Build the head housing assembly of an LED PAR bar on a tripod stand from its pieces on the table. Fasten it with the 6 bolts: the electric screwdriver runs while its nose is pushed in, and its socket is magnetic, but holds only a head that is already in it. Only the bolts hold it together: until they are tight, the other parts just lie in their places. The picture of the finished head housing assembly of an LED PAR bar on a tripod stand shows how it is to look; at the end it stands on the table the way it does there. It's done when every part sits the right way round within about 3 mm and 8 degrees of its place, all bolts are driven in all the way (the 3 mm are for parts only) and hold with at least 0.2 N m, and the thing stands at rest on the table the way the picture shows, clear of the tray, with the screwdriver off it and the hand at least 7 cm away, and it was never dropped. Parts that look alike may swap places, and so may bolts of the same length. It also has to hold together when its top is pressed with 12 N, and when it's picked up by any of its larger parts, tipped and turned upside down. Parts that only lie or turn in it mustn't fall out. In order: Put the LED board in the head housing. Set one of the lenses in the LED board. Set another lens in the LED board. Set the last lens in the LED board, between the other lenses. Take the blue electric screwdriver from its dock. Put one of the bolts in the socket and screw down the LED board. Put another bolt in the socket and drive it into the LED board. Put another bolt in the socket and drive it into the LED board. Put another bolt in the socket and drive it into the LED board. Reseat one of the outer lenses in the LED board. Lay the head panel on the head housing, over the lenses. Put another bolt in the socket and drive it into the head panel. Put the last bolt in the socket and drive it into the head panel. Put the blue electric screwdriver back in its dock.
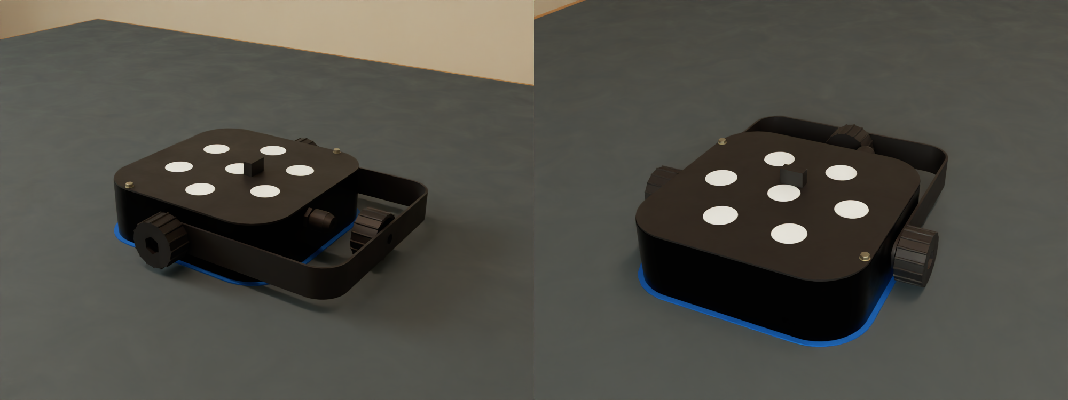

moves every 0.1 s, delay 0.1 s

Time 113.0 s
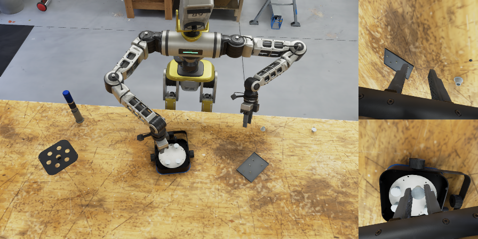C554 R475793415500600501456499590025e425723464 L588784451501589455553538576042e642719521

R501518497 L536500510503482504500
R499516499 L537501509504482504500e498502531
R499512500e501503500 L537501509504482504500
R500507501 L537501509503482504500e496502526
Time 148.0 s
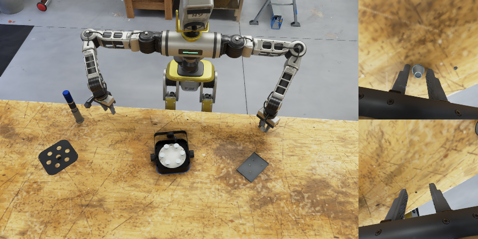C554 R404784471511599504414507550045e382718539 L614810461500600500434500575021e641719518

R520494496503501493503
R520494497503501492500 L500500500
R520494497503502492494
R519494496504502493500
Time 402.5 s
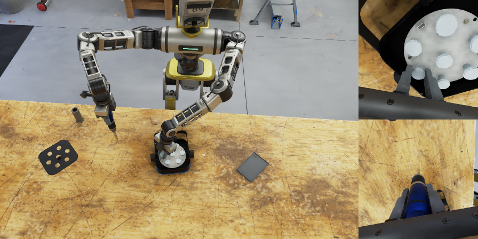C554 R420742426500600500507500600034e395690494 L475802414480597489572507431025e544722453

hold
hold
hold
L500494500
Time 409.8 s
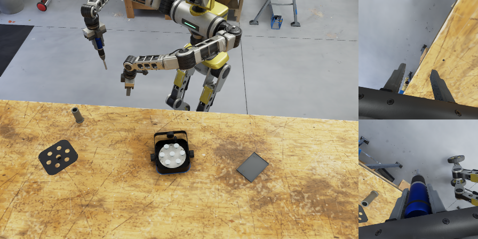C554 R385742549500600500568499574034e407691617 L425782504478597504513507401051e504709487

R497499510499502500500 L495500508500502500500 B519499468
R496500519499504500500 L491500515500504500500 B524499459
R497499521500504500500 L490500516500504500500 B530499451
R500499520501504500500 L492500515500504500500 B535498444
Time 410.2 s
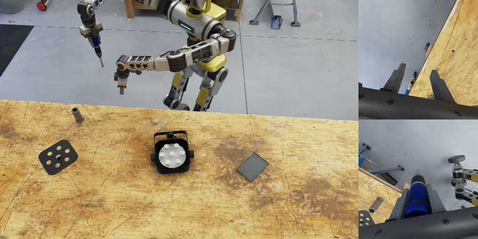C554 R376742562500600499577501564034e407693630 L409782513478597507499507400051e484710487

R500499518500504499500 L493500514500504500500 B539497437
R500499517500503499500 L494501514500503500500 B542497431
R502498515500503500500 L496500513500503500500 B545497426
R503499512 L498500510 B547497422
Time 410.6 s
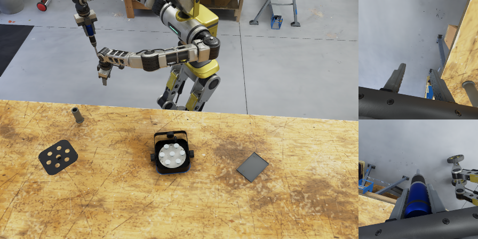C554 R366742585500600500589500546034e408695642 L387782529480597511478507403051e460711490

R503499509500502500500 L499500508500502500500 B548497420
R502499507 L500500507 B549496419
R502498504500501500500 L500499504 B549496420
R501499501 B548496421
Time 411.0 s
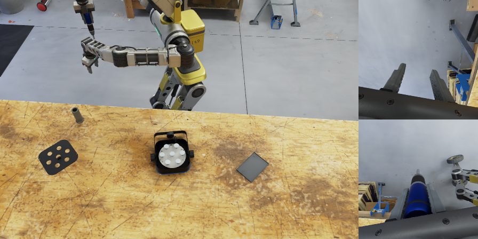C554 R358742613500600500598500520034e414696658 L363782554484597516453507412051e425712498

R499499498 L500500498 B546497424
R498499496500499500500 L500500496 B544497428
R496498494500498500500 L499500493500499501500 B541498434
R494498492500498500500 L498499491500498501500 B537498440
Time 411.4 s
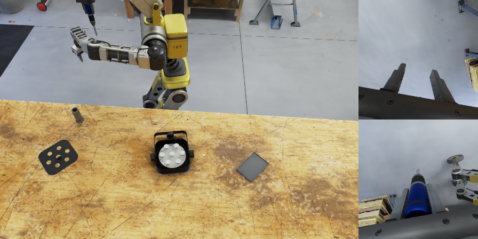C554 R354742640500600500600500495034e420696670 L345782581489597520432507427051e387712513

R493499490500498500500 L497499489500497500500 B532498448
R491499489500497500500 L496499488500497500500 B527499456
R489498488500496500500e488492491 L496500487500496500500 B522499464
R487497486501496500500 L495500485500496500500e496493488 B516500473
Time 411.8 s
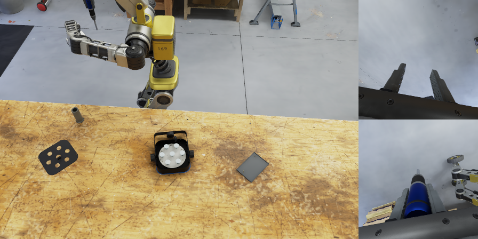C554 R351742652500600499599500485034e420694674 L336782595491597521425507435051e368711520

R486497486501496501500e485493491 L494499483500496500500 B510500484
R486498484500496501500 L494499481500496500500 B504500494
R486500484500496500500 L495501482500496500500e496495485
R488497487500497500500 L495498486500497500500
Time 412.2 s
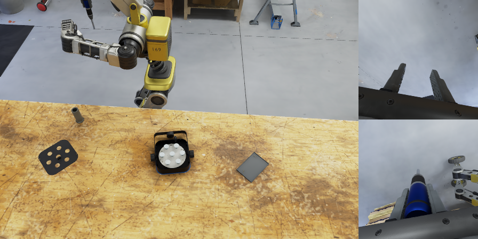C554 R346742651500600500599500486034e414691671 L331782593491597520426507433051e363708517

R494498493500498500500 L498500491500498500500
R498499498
hold
R500499500 L500499500
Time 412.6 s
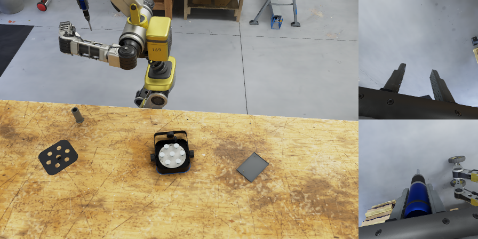C554 R343742648500600500599500489034e412691670 L330782590490597520428507431051e363707515

hold
R499499499 L499500499
hold
L500500500
hold
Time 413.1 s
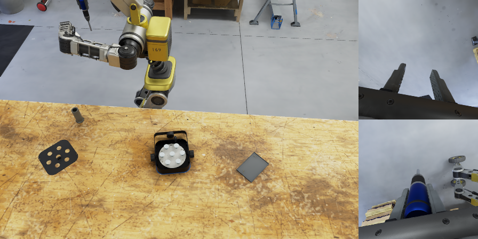C554 R343742648500600500599500489034e412691669 L330782590490597520428507431051e363707515

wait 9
L501499498500499500481
L501499489500497500500
L501499476500494499500
L502498462500491498500
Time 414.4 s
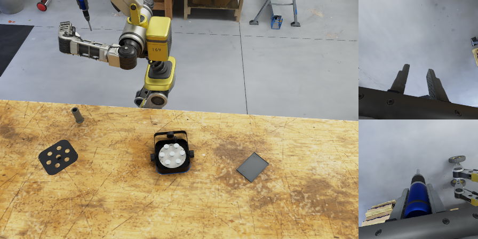C554 R343742648500600500599500489034e412691669 L330782588489597520429507430032e362706513

L502496452499488498500
L503496447499488498500
L504497447499488498500
L503497447499488498500e506486457
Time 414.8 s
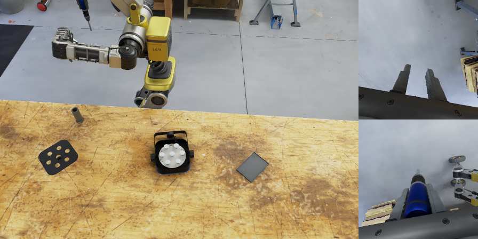C554 R343742648500600500599500489034e412691669 L331780569489598518441508419032e361701496

L503497447499488497500
L503497447499488497500
L503498446499488498500
L503498447499488498500e516493460
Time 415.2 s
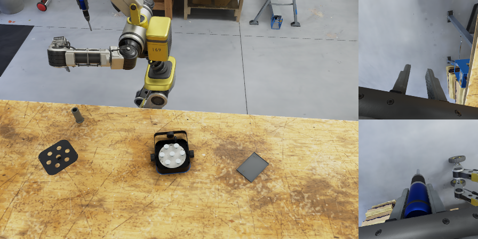C554 R343742648500600500599500489034e412691669 L333779543489598514459509409032e367696472

L503498447499488498500
L503498447499488498500
L504499447499488497500e523508459
L503499447499488497500
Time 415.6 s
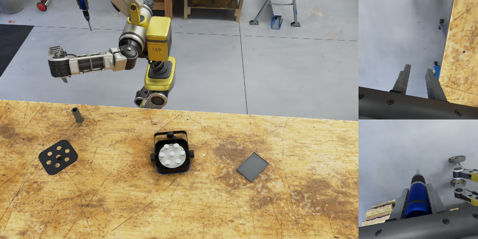C554 R343742648500600500599500489034e412691670 L334778520489599511477509403032e376696454

L503499446499488498500
L503499446499488498500e529514466
L503500446499488498500
L503501446498487498500
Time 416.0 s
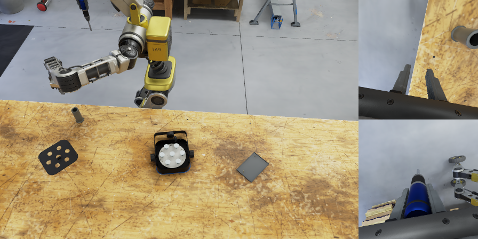C554 R343742648500600500599500489034e412691670 L336778500491599509492509401032e385700443

L502501447498488498500
L502502447499488498500
L503503447499488498500
L504503447499488498500
